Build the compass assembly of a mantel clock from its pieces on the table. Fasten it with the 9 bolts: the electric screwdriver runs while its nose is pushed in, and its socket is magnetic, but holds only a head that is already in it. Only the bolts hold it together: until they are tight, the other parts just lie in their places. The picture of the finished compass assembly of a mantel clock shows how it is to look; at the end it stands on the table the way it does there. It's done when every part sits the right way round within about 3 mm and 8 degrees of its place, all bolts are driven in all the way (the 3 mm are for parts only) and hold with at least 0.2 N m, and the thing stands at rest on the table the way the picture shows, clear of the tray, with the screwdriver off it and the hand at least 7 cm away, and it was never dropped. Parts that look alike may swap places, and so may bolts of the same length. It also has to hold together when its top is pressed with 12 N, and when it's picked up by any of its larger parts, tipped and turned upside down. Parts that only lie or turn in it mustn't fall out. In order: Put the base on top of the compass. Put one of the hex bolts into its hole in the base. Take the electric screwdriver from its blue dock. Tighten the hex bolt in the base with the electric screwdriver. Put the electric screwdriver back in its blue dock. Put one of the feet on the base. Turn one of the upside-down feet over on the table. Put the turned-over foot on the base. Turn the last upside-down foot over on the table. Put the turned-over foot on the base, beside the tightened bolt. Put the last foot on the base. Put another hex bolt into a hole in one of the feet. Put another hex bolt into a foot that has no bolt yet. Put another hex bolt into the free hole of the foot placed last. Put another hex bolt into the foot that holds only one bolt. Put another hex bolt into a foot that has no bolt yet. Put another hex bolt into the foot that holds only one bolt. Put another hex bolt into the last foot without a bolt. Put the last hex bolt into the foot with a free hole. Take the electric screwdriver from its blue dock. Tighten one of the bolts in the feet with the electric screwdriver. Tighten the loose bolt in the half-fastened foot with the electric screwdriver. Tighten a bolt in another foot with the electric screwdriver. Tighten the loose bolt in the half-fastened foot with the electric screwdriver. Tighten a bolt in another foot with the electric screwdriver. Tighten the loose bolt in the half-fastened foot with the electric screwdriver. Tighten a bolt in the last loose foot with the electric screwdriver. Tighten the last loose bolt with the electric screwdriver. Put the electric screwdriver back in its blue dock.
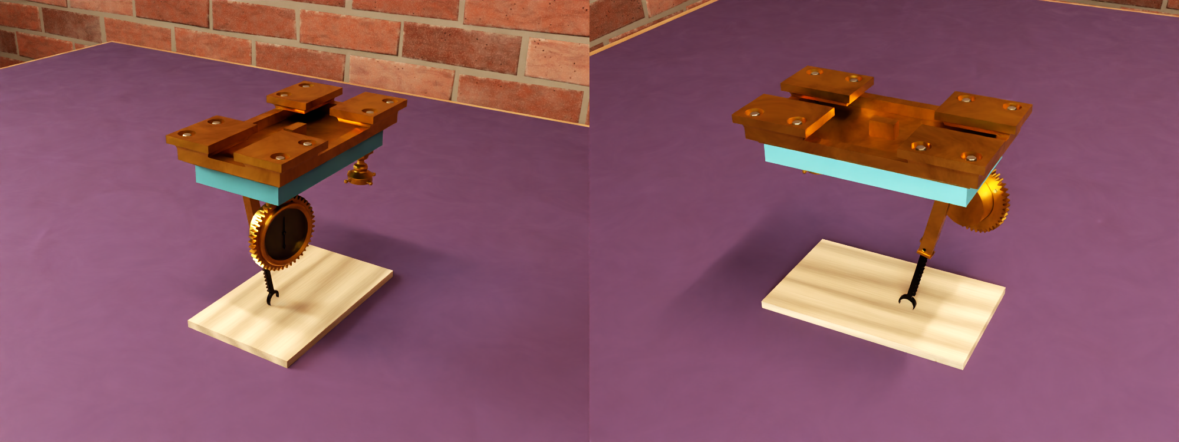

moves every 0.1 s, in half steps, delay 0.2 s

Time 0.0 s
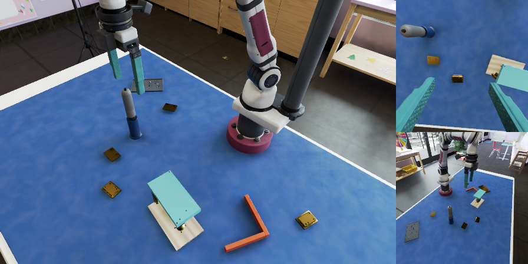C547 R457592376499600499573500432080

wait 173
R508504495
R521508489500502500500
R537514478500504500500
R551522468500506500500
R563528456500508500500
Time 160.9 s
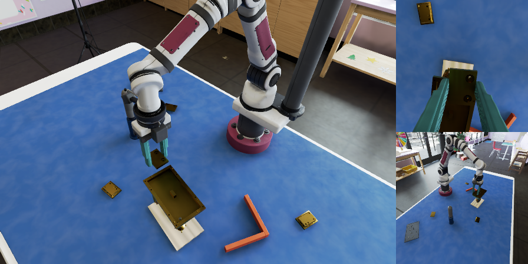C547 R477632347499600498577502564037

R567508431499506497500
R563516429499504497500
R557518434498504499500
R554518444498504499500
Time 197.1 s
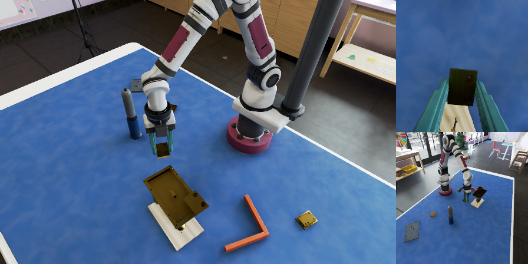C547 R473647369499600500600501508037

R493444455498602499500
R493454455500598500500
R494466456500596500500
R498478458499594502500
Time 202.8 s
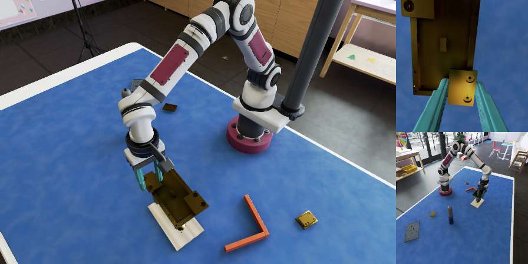C547 R469642337499600500419500441038

hold
hold
hold
hold
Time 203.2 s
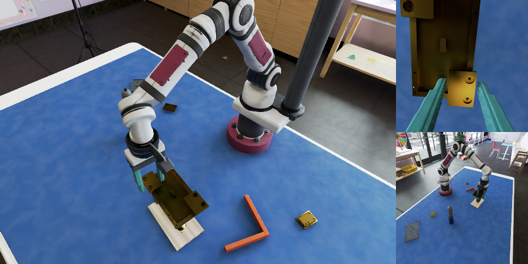C547 R469642337500600500419500441046

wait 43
R500498500
R500492500
R502484501500498500500
R510476499500494500500
R525472497500490500522
R548474495500482500500
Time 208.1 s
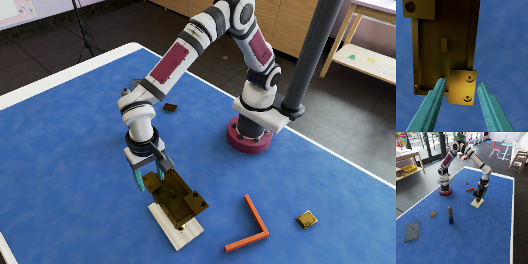C547 R470640337500600500420499440046

R568480493500474500500
R588490491500468500500
R600496491501464498500
R606498493501460498500
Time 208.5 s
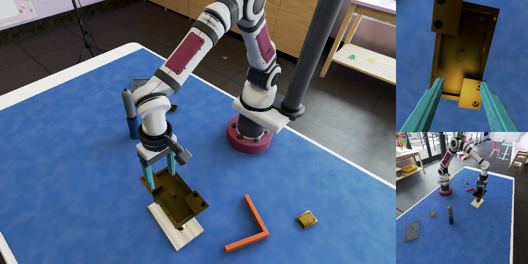C547 R481635336499600499430499429067

R607500494501460498500
R609500492501460498500
R607502491500462496500
R602506491500462496500
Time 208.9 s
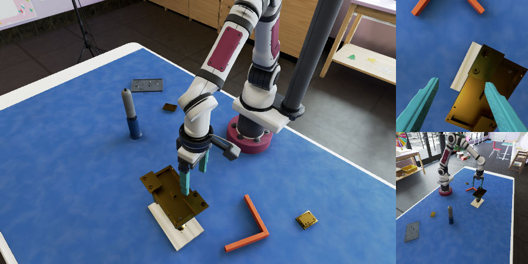C547 R503635334498600500452499412068

R600514491499462497500
R600520491499464497500
R599526493500466496500
R598534495502464497500
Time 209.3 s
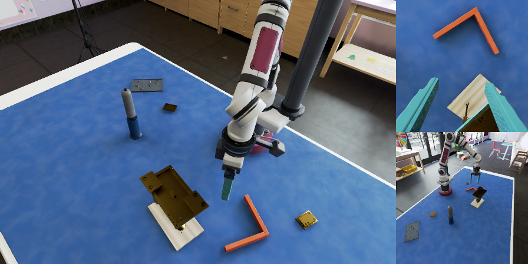C547 R524637332498600499477499403068

R596538497499464497500
R594542497499466497500
R590544500499466497500
R590548500500466496500
